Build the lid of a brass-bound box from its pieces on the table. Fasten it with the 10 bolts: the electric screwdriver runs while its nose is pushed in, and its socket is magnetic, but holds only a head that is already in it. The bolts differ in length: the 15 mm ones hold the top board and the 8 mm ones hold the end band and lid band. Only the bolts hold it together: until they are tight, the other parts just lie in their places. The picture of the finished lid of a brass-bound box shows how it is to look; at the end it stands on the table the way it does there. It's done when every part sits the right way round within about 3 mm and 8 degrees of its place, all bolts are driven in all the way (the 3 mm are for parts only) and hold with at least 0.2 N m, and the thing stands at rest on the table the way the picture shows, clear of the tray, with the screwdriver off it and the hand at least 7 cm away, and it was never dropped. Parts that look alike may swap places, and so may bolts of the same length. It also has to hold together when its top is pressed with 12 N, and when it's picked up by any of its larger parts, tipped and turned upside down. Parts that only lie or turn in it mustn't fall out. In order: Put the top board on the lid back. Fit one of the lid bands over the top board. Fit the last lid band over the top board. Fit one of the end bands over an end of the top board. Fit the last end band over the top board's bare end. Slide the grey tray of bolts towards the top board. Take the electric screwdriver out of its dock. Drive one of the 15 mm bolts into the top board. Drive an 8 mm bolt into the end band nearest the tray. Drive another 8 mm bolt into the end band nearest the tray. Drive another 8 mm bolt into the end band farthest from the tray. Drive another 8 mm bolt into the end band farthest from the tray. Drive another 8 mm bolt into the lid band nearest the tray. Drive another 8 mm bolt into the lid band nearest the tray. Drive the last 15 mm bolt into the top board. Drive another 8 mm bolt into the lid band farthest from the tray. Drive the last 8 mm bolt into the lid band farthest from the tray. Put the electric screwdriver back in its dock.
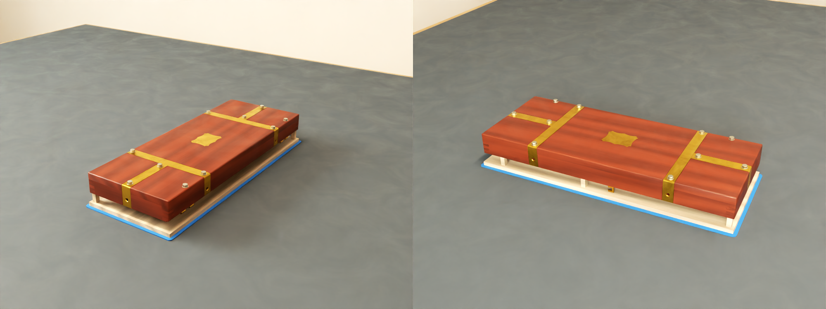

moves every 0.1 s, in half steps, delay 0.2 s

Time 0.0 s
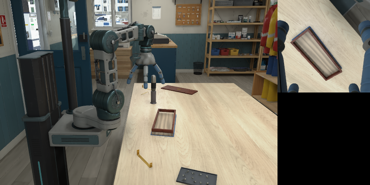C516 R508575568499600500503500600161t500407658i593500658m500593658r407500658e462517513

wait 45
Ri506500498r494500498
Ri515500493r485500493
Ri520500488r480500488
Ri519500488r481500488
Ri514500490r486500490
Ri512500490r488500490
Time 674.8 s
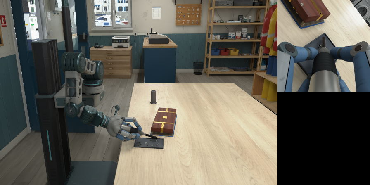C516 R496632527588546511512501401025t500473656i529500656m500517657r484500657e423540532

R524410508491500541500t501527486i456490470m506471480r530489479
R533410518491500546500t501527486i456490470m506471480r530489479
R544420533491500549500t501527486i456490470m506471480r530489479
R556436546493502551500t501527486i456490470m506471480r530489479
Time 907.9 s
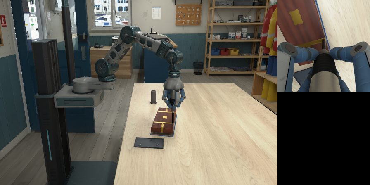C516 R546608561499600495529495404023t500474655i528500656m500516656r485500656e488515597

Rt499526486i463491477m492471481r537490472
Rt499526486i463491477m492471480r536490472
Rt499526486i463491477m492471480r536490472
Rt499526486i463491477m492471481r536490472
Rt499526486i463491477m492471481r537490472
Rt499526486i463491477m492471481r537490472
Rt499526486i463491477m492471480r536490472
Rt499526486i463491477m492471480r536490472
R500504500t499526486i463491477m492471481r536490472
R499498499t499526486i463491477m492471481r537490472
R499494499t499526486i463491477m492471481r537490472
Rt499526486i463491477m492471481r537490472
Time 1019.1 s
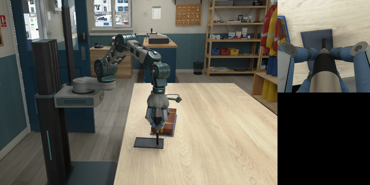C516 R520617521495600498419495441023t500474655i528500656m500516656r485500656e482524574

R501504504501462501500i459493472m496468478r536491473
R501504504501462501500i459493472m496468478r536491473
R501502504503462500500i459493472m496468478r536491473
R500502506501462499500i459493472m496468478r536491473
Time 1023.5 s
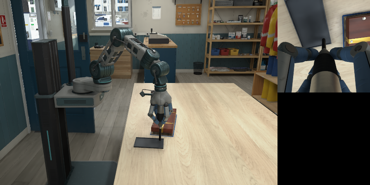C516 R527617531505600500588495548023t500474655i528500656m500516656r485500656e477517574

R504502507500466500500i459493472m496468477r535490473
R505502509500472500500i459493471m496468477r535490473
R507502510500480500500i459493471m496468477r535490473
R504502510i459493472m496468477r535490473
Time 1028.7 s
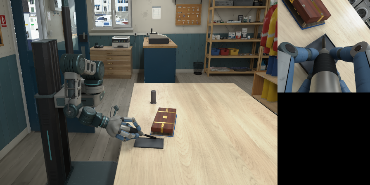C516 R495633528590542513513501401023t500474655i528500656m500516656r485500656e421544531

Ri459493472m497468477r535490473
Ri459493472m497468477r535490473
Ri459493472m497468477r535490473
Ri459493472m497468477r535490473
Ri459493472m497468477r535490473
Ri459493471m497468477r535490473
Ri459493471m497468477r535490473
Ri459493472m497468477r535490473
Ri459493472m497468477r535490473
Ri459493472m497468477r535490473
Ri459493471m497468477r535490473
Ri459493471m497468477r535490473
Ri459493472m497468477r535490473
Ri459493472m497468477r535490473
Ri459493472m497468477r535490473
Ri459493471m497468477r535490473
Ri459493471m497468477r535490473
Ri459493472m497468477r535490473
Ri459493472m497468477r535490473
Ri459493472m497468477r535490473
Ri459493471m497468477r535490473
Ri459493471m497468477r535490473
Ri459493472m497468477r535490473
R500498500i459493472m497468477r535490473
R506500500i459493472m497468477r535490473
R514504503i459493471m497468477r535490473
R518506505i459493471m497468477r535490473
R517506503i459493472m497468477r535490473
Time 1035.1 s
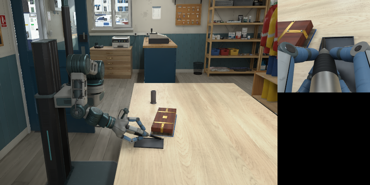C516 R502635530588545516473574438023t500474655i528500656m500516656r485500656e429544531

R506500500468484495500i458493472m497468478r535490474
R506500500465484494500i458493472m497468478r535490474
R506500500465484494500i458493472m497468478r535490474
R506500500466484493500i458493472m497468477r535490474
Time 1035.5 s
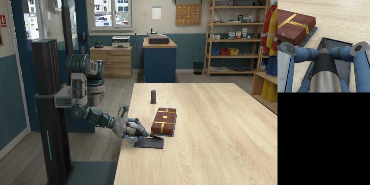C516 R502635530588545514484557420023t500474655i528500656m500516656r485500656e428545531

R506500500468484495500i458493472m497468477r535490474
R506500500468484495500i458493472m497468477r535490474
R506500500466484496500i458493472m497468477r535490474
R506500500465484494500i458493472m497468478r535490474
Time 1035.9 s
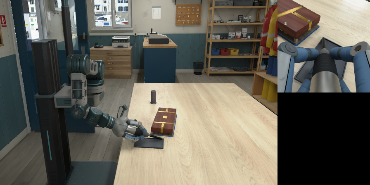C516 R502635529589544513496537407023t500474655i528500656m500516656r485500656e428545531

R506500500466484493500i458493472m497468477r535490474
R506502500468484495500i458493472m497468477r535490474
R506500500470486495500i458493472m497468477r535490474
R506498500475488496500i458493471m497468477r535490474
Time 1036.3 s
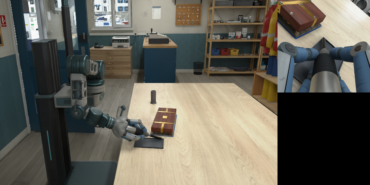C516 R502635529590543513508514401023t500474655i528500656m500516656r485500656e428546531

R506498500485492498500i458493472m497468477r535490474
Ri458493472m497468477r535490474
Ri458493472m497468477r535490474
R506498503499500501500i458493471m497468477r535490473
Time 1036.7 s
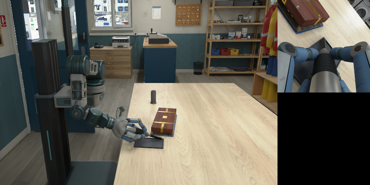C516 R502635529590542513513502401023t500474655i528500656m500516656r485500656e428546531

Ri458493471m497468477r535490473
Ri458493472m497468477r535490474
Ri458493472m497468477r535490474
Ri458493472m497468477r535490474
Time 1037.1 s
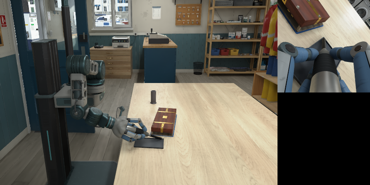C516 R502634529590542512513501401023t500474655i528500656m500516656r485500656e428546532

Ri458493472m497468477r535490474
R504500502i458493472m497468477r535490474
R500498500i458493471m497468477r535490474
R494496500i458493471m497468477r535490474
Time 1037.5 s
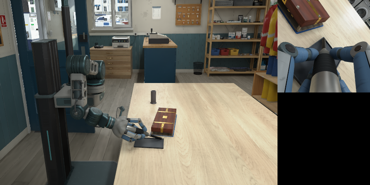C516 R502634529590542512513501401023t500474655i528500656m500516656r485500656e428546532

R485494498i458493472m497468477r535490474
R473492495i458493472m497468478r535490474
R468490492i458493472m497468477r535490474
R469492493i458493471m497468477r535490474
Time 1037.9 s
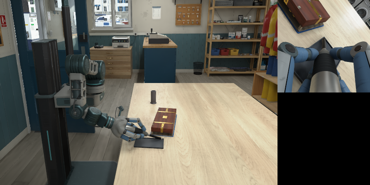C516 R500634529590542513513501401023t500474655i528500656m500516656r485500656e425545532

R480494496i458493471m497468477r535490474
Ri458493472m497468477r535490474
Ri458493472m497468477r535490474
Ri458493471m497468477r535490474
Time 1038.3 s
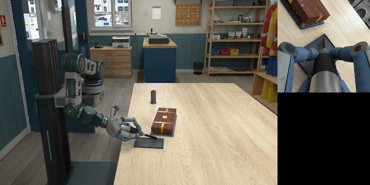C516 R495633528590542512513501401023t500474655i528500656m500516656r485500656e422544532

Ri458493471m497468477r535490474
Ri458493471m497468477r535490474
Ri458493472m497468477r535490474
Ri458493472m497468477r535490474
Ri458493471m497468477r535490474
Ri458493471m497468477r535490474
Ri458493471m497468477r535490474
Ri458493472m497468477r535490474
Ri458493472m497468478r535490474
Ri458493471m497468477r535490474
Ri458493471m497468477r535490474
Ri458493471m497468477r535490474
Ri458493472m497468478r535490474
Ri458493472m497468478r535490474
Ri458493471m497468477r535490474
Ri458493471m497468477r535490474
Ri458493471m497468477r535490474
Ri458493472m497468478r535490474
Ri458493472m497468478r535490474
Ri458493471m497468477r535490474
Ri458493471m497468477r535490474
Ri458493471m497468477r535490474
Ri458493472m497468478r535490474
Ri458493472m497468478r535490474
Ri458493471m497468477r535490474
R506484503500502511500i458493471m497468477r535490474
R519460512499506534500i458493472m497468478r535490474
R536442521497508552500i458493472m497468478r535490474
R549434523495508562500i458493471m497468477r535490474
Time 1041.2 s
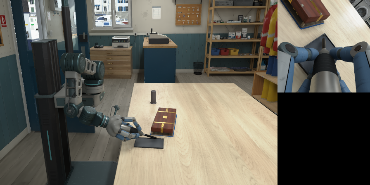C516 R496631528587548511512502401023t500474655i528500656m500516656r485500656e427534537

R557434520495510568500i458493471m497468477r535490474
R567436519493512569500i458493471m497468477r535490474
R574442518492512570500i458493471m497468477r535490474
R580450516492512570500i458493471m497468477r535490474
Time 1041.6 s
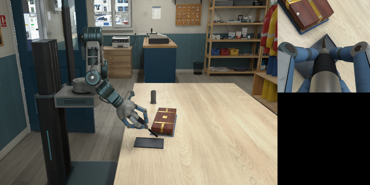C516 R505619532558581505505502400023t500474655i528500656m500516656r485500656e452509569

R580458513492514568500i458493472m497468478r535490474
R575468513492512559500i458493472m497468478r535490474
R558480512494510544500i458493472m497468478r535490474
R529490508496506523500i458493472m497468478r535490474
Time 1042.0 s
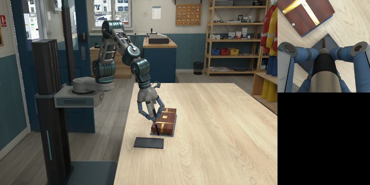C516 R520611535513599497496498400023t500474655i528500656m500516656r485500656e473510583

R508496503498502507500i458493472m497468477r535490474
Ri458493472m497468477r535490474
Ri458493472m497468478r535490474
Ri458493472m497468478r535490474
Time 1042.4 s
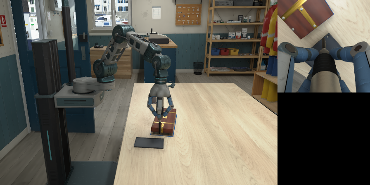C516 R525610536497600495493495400023t500474655i528500656m500516656r485500656e479514584

R500496500i458493472m497468477r535490474
Ri458493472m497468477r535490474
Ri458493472m497468477r535490474
Ri458493472m497468478r535490474
Ri458493472m497468478r535490474
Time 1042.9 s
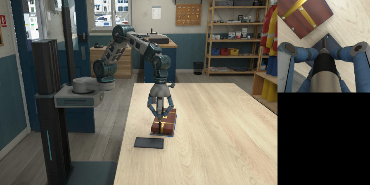C516 R525610536498600495494495400023t500474655i528500656m500516656r485500656e479514584

Ri458493472m497468477r535490474
Ri458493472m497468477r535490474
Ri458493472m497468477r535490474
Ri458493472m497468478r535490474
Ri458493472m497468478r535490474
Ri458493472m497468477r535490474
Ri458493472m497468477r535490474
Ri458493472m497468477r535490474
Ri458493472m497468477r535490474
Ri458493472m497468477r535490474
Ri458493472m497468477r535490474
Ri458493472m497468477r535490474
Ri458493472m497468477r535490474
Ri458493472m497468477r535490474
Ri458493472m497468477r535490474
Ri458493472m497468477r535490474
Ri458493472m497468477r535490474
Ri459493472m497468477r535490474
Ri459493472m497468477r535490474
Ri458493472m497468477r535490474
Ri458493472m497468477r535490474
R503506497500508500500i459493472m497468477r535490474
R507518493500520500500i459493472m497468477r535490474
R510526493500524500500i459493472m497468477r535490474
R510526493500522500500i458493472m497468477r535490474
R506520495500514500500i458493472m497468477r535490474
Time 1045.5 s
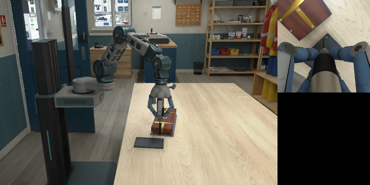C516 R526613536497600496485495401023t500474655i528500656m500516656r485500656e481516583

R502512496i459493472m497468477r535490474
R500506500i459493472m497468477r535490474
Ri459493472m497468477r535490474
R499504501i459493472m497468477r535490474
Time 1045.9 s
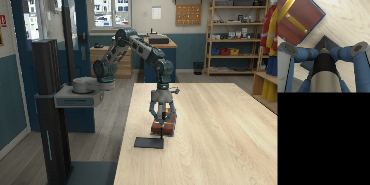C516 R527616534496600496476495403023t500474655i528500656m500516656r485500656e483518581

Ri459493472m497468477r535490474
R499502501500502500500i459493472m497468477r535490474
Ri459493472m497468477r535490474
Ri459493472m497468477r535490474
Ri459493472m497468477r535490474
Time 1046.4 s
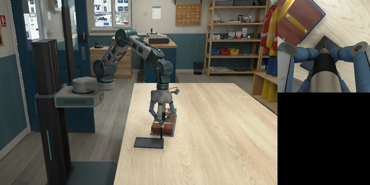C516 R527616535497600495476495403023t500474655i528500656m500516656r485500656e483518581

Ri459493472m497468477r535490474
Ri459493472m497468477r535490474
Ri459493472m497468477r535490474
Ri459493472m497468477r535490474
Ri459493472m497468477r535490474
R500502500500490500500i459493472m497468477r535490474
R500502497500476500500i459493472m497468477r535490474
R499504496501466501500i459493472m497468477r535490474
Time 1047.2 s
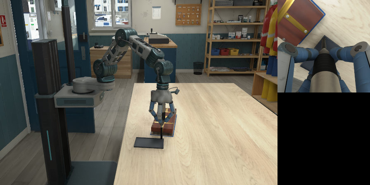C516 R527616535497600495478495403023t500474655i528500656m500516656r485500656e483518582

R497504494501462501500i459493472m497468477r535490474
R496502496500462500500i459493472m497468477r535490474
R496502496500462500500i459493472m497468477r535490474
R496504496500462500500i459493472m497468477r535490474
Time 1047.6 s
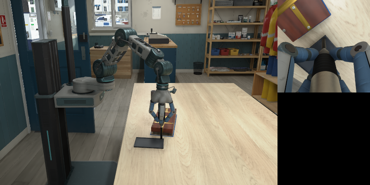C516 R527616534498600495503495400023t500474655i528500656m500516656r485500656e482517581

R497504494500462500500i459493472m497468477r535490474
R499502496500462500500i459493472m497468477r535490474
R499502496499462501500i459493472m497468477r535490474
R500502497499468501500i459493472m497468477r535490474
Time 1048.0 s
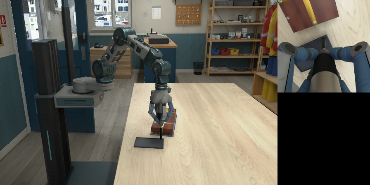C516 R526617533500600495530495405023t500474655i528500656m500516656r485500656e480516580

R503502503501478501500i459493472m497468477r535490474
R504502507501488501500i459493472m497468477r535490474
R501502510i459493472m497468477r535490474
R498500510500498500500i459493472m497468477r535490474
